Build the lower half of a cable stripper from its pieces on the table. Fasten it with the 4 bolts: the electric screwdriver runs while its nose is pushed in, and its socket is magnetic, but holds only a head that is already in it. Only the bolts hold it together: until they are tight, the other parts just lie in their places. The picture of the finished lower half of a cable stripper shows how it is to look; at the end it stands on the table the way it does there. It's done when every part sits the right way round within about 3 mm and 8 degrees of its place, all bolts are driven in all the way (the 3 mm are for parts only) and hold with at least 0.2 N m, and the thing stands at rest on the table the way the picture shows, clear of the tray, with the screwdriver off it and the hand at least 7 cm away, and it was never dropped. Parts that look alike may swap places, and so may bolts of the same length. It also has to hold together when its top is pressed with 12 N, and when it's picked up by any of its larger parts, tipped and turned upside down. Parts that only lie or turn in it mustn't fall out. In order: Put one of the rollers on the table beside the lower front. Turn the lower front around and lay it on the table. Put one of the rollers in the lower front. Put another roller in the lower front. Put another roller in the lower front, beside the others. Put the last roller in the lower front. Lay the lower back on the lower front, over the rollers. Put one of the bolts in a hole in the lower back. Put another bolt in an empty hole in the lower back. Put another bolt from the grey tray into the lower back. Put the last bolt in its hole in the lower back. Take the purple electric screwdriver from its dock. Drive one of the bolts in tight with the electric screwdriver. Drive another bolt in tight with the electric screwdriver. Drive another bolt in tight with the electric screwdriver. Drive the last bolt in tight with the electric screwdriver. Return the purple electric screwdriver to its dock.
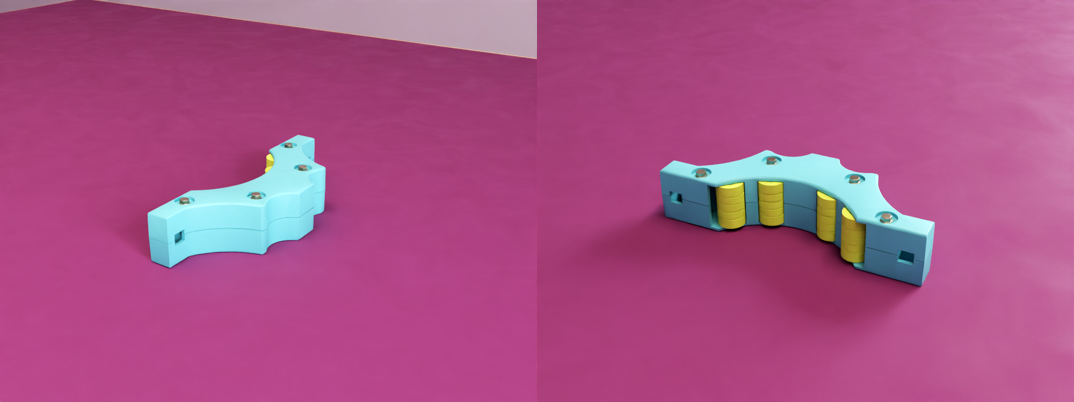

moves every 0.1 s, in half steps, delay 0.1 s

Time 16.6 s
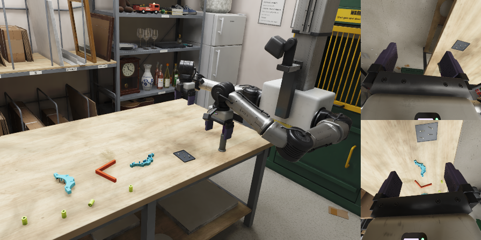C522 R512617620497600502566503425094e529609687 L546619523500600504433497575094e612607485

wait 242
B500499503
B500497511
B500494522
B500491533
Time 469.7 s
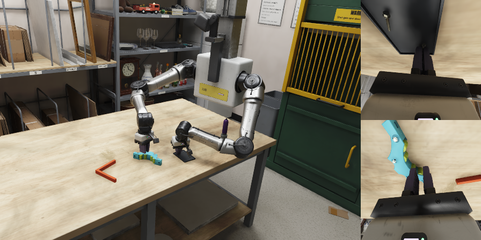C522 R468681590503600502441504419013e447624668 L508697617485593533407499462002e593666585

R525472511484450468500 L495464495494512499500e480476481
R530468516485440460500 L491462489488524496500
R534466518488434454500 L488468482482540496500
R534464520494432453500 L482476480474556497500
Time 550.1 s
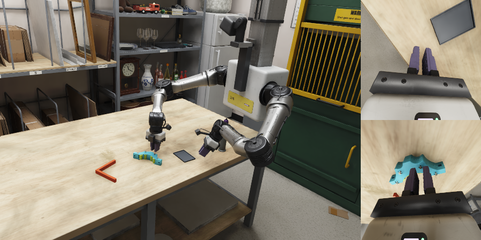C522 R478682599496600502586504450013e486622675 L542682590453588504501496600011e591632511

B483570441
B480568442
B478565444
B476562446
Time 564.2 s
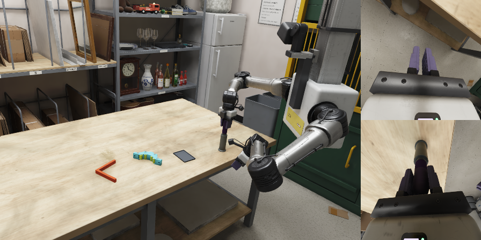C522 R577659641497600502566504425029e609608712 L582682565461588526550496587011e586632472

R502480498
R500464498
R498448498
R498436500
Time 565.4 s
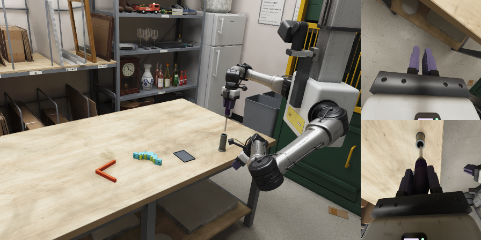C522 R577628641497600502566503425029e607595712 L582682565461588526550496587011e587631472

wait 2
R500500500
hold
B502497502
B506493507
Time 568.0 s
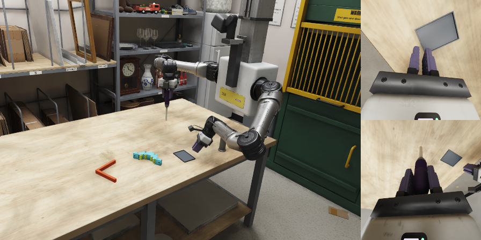C522 R485627663497600500596503474029e471594739 L531682602453588500494496600011e586631527

B503470524
B502477518
B501485512
B500493506
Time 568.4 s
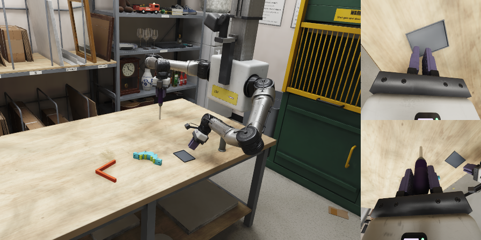C522 R476627665496600500598503481029e456594740 L526682608453588497486496599011e587631537

hold
hold
hold
hold
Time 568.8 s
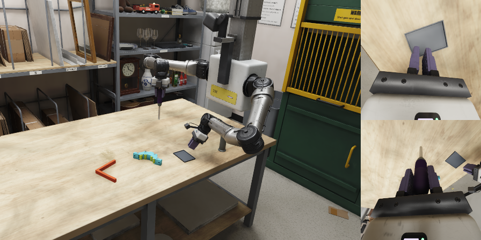C522 R475627665497600499598503482029e454594739 L526682608453588496485496599011e587631539

hold
hold
hold
hold
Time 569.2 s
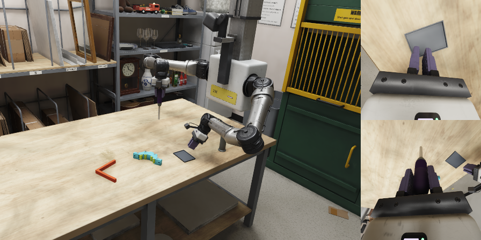C522 R475627665497600499598503482029e454594739 L526682608453588496485496599011e587631539

hold
hold
R499500496 L496500498500500500489
R496504483 L487498494499502504500
R492508465500498500500 L469496490499506508500
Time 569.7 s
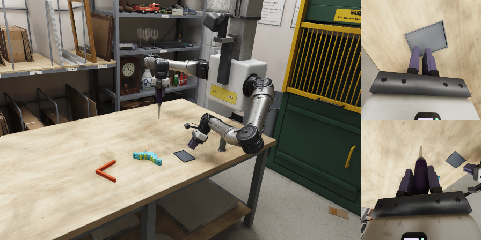C522 R475627665496600499598503482029e454594739 L526682608453588496485496599011e587631539

R489510444 L447496485498510512500
R486514424500496500500 L430496481500514514500
R486520407 L416492481500518518500e482482500
R485526397 L405492484499520520500
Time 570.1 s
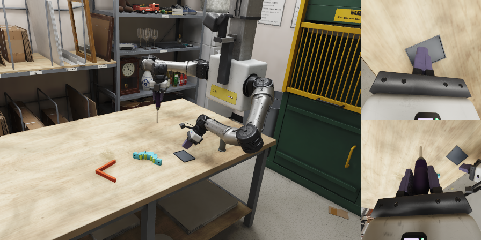C522 R472630653497600500599503484029e451596728 L515681606446584499492496600000e586630538

R483528395500498502500 L401492487499522520500
R479528396 L399492489501522520500e466486510
R477526396 L399492487503522521500
R476526400498500500500 L403494486504522519500
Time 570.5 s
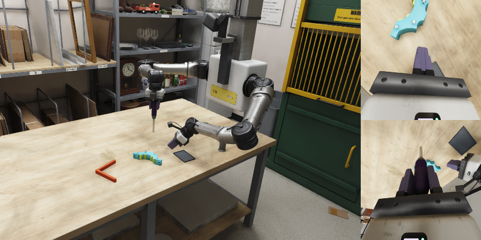C522 R469636631496600500599504485030e450600706 L494680603435575509508496600000e580626540

R478530404 L411498487504520517500
R480534417 L425504490502518514500
R484534435 L444512495502514512500
R487530456 L464518499503508508500
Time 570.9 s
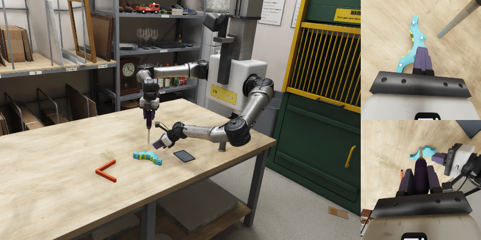C522 R464643610497600500599503485029e453603688 L475679600428566521524496597000e572625543

R493524477 L486520502e489506511
R495516489 L498516504
hold
hold
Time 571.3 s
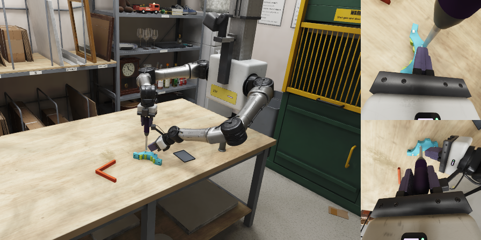C522 R462648604497600500599503485029e455605682 L471683600426563524527495596000e569626545

R500498500
L498500500500502500500
hold
R500498500
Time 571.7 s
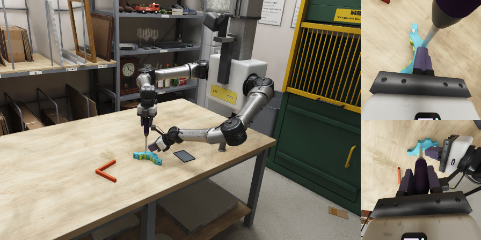C522 R462648604497600500599503485029e455605682 L471683600427563525528495596000e569626546

hold
hold
L500500500
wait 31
L500504500
L500510502
R498500500 L499514504
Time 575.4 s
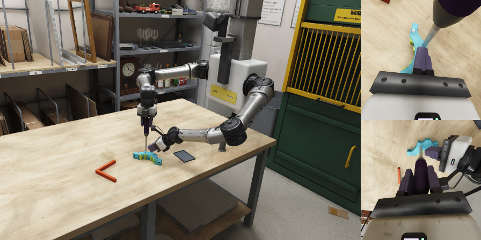C522 R462648604497600500599503485029e455605682 L471684600427563525528495596000e569626546

L499512504
R498500500 L500508502
L500504500
R498500500 L500504500
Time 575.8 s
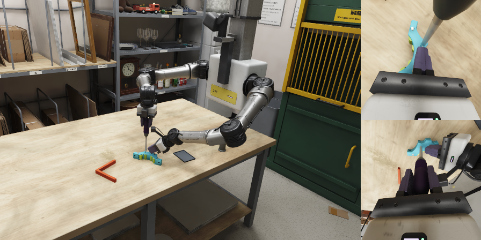C522 R462649604497600500599503485029e455606682 L471686600427563525528495596000e569628547

R498500502 L498506502
R498500502 L498506502
L500504502
L502508500
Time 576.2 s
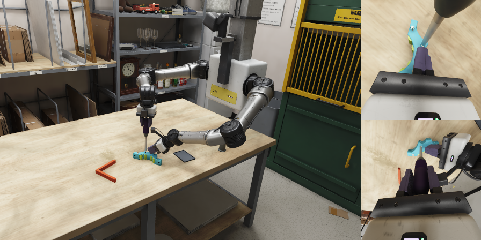C522 R462649604497600500599503485029e455606682 L470687601426563525528495596000e569629547

R500500498 L504510501
L506512501
L506516501
L506518499
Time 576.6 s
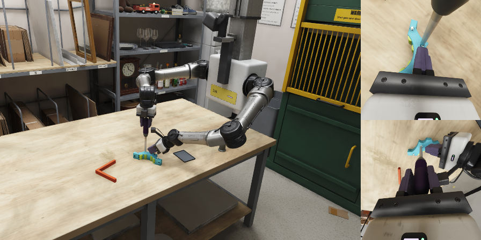C522 R461649604497600500599503485029e455606682 L471687601426563525528496596000e570630547

L506520499
L508522501
L508522501
L508522501499498496500
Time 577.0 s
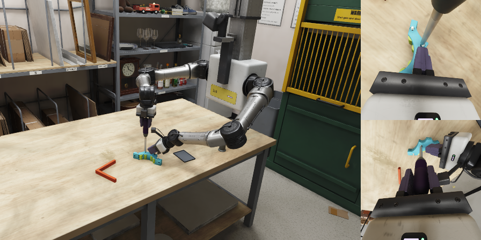C522 R461649604497600499599503485029e455606682 L471687600426562525528496596000e570630547

hold
hold
hold
hold
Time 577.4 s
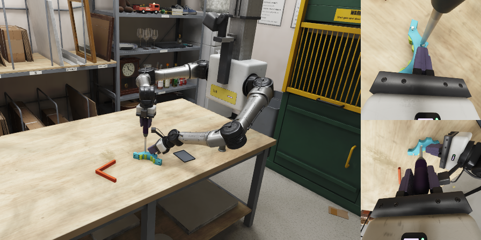C522 R461649604497600499599503485029e455606682 L471687600426562524528496596000e570631547

hold
hold
hold
hold
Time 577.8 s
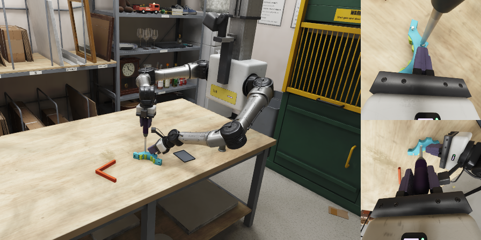C522 R461649604497600499599503485029e455606682 L471687600426562524528496596000e570631547

hold
hold
hold
hold
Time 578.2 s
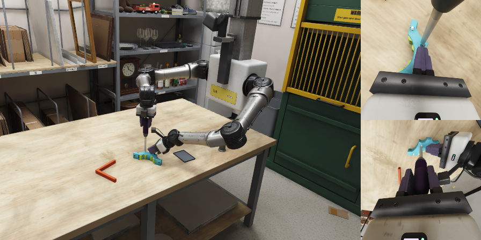C522 R461649604497600499599503485029e455606682 L471687600426562524528496596000e570631547

hold
hold
hold
hold
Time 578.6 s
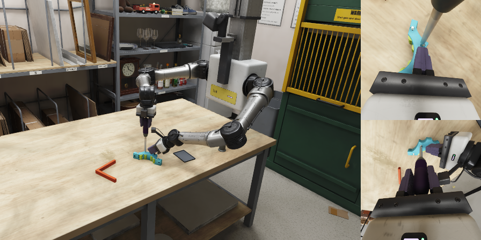C522 R461649604497600499599503485029e455606682 L471687601426562524528496596000e570631547

hold
hold
hold
hold
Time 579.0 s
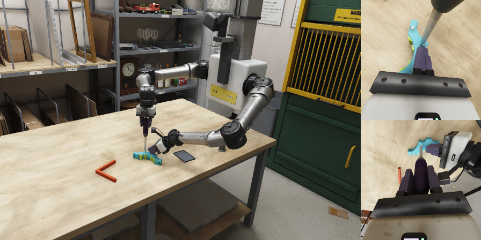C522 R461649604497600499599503485029e455606682 L471687601426562524528496596000e570631547

hold
hold
hold
R504500502
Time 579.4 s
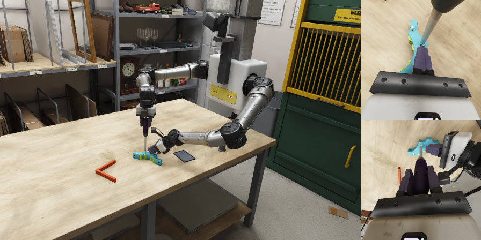C522 R461649604497600499599503485029e455606682 L471687601426562524528496596000e570631547

R507500505
hold
R502502500
R502502498
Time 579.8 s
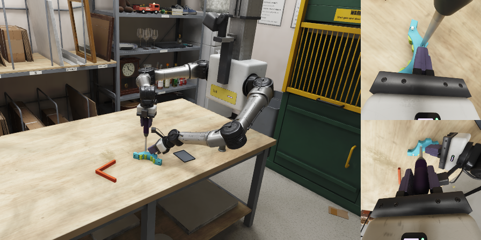C522 R462649604496600499599503485029e455606683 L471687601426562524528496596000e570631547

R506502499
R508502503
R507502507
R503502506
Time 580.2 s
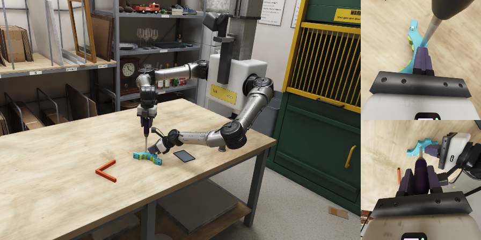C522 R462649604496600499599503485029e455606682 L471687601426562524528496596000e570631547

R498502504
R496502501
R498502500
R502502498
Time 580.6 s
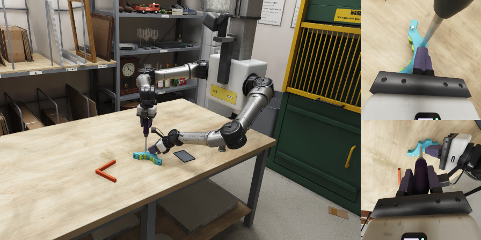C522 R462650604497600499599503485029e455606683 L471687600426562524528496596000e570631547

R504500497
R506500499
R506500503
hold
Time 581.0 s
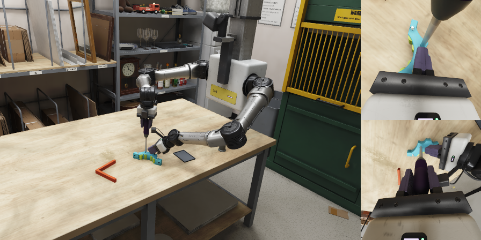C522 R462650604496600500599504485029e456606682 L471687601426562524528496596000e570631547

R501502504
hold
R502502502
R502502500
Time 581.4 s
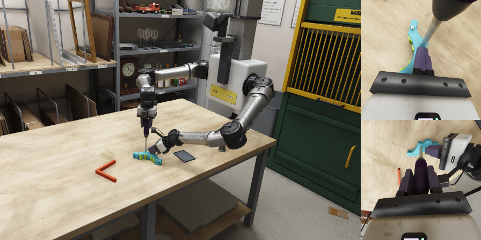C522 R462650604497600499599503485029e455607683 L471687600426562524528496596000e570631547

hold
hold
hold
hold
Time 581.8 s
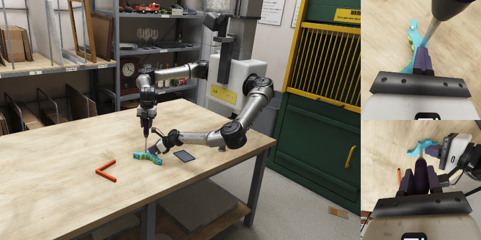C522 R462650604497600499599503485029e455607683 L471687600426562524528496596000e570631547

hold
hold
hold
hold
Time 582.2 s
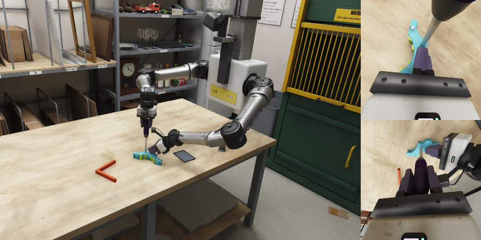C522 R462650604497600499599503485029e455607683 L471687600426562524528496596000e570631547

hold
hold
hold
hold
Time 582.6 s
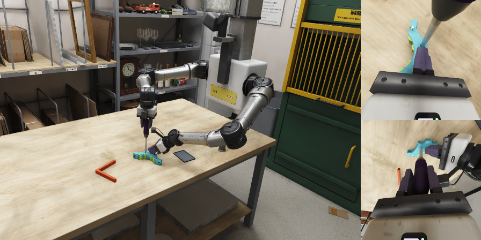C522 R462650604497600499599503485029e455607683 L471687600426562524528496596000e570631547

hold
hold
hold
hold
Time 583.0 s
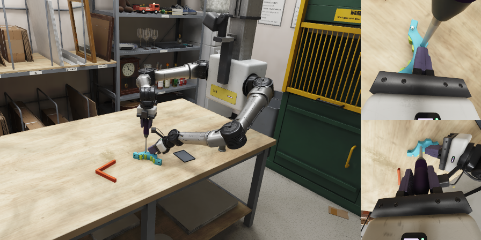C522 R462650604497600499599503485029e455607683 L471687600426562524528496596000e570631547

hold
hold
hold
hold
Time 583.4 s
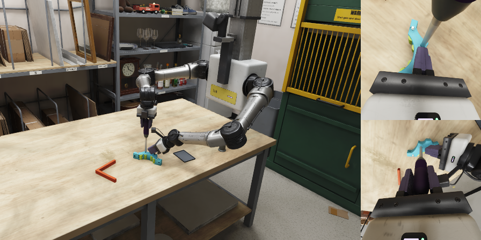C522 R462650604497600499599503485029e455607683 L471687600426562524528496596000e570631547

hold
hold
hold
hold
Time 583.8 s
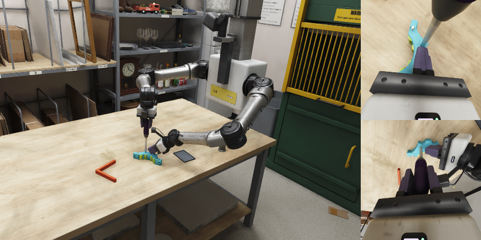C522 R462650604497600499599503485029e455607683 L471687600426562524528496596000e570631547

hold
R504504502
R504508502
R504512502
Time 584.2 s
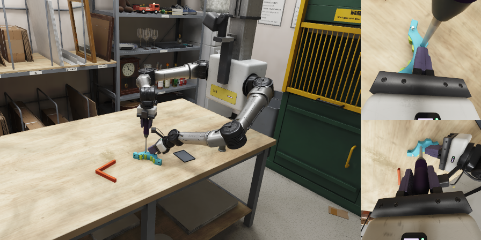C522 R462650604497600499599503485029e455607683 L471687600426562524528496596000e570631547

R503512504
R503512504
R503512504
R503512504
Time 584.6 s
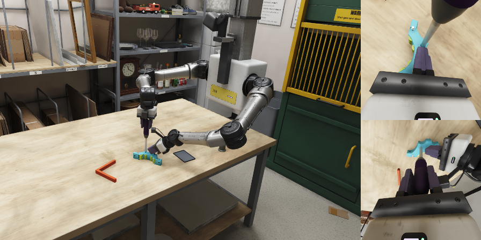C522 R462651604497600499599503485029e455607683 L471687600426562524528496596000e570631547

R503514504
hold
R504514502
hold
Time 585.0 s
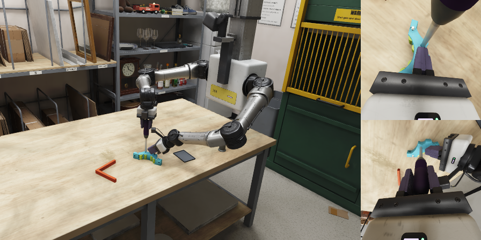C522 R462651604497600499599503485029e455607683 L471687600426562524528496596000e570631547

R503514504
hold
R503516504
hold
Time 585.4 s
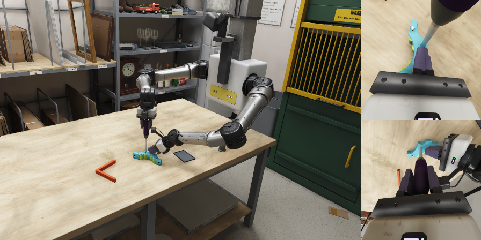C522 R462652604497600499599503485029e455607683 L471687600426562524528496596000e570631547

hold
hold
hold
hold
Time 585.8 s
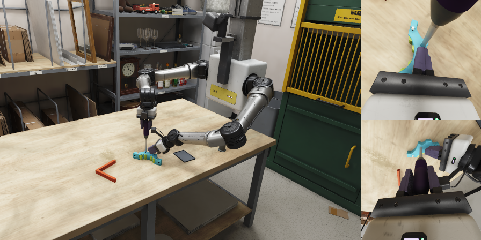C522 R462652604497600499599503485029e455607683 L471687600426562524528496596000e570631547

R505516505
hold
hold
hold
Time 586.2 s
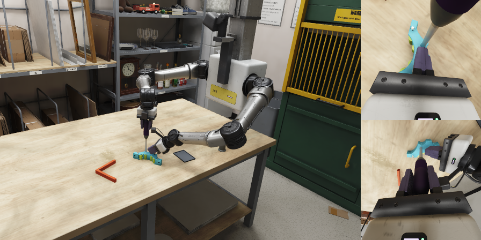C522 R462652604497600499599503485029e455607683 L471687600426562524528496596000e570631547

hold
R503516504
hold
hold
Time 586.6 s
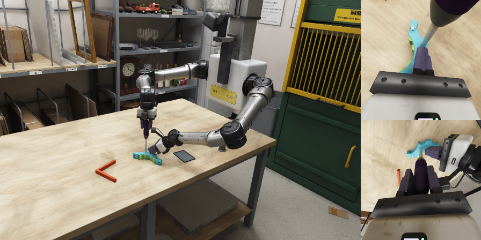C522 R462652604497600499599503485029e455608683 L471687600426562524528496596000e570631547

hold
hold
R503516504
hold
